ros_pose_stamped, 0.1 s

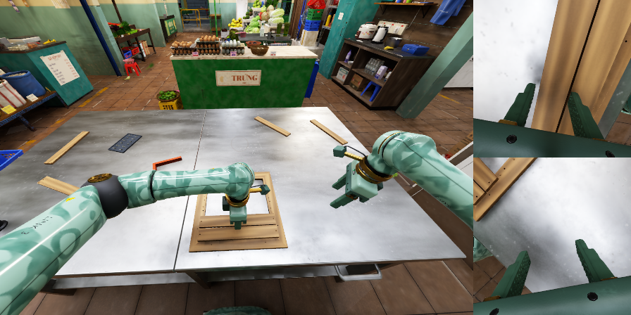R 423 -324 136, 10 18 -98, 87 -50 0, 64. L 404 -15 35, -5 0 -100, -100 0 5, 47. Base. Head -2 45. Camera 168 -3 565, 71 -3 -71, -4 -100 0
right_pose: {position: {x: 0.4226, y: -0.3241, z: 0.1356}, orientation: {x: -0.862, y: -0.497, z: -0.087, w: 0.052}}
right_gripper: {position: 0.0643}
left_pose: {position: {x: 0.4042, y: -0.0147, z: 0.0352}, orientation: {x: 0.709, y: -0.705, z: -0.017, w: 0.017}}
left_gripper: {position: 0.0470}
base: {forward: 0.0000, left: 0.0000, turn_left: 0.000}
head: {pan: -0.038, tilt: 0.783}

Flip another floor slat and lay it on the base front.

left_pose: {position: {x: 0.4035, y: -0.0148, z: 0.0438}, orientation: {x: 0.709, y: -0.705, z: -0.016, w: 0.016}}
left_gripper: {position: 0.0471}
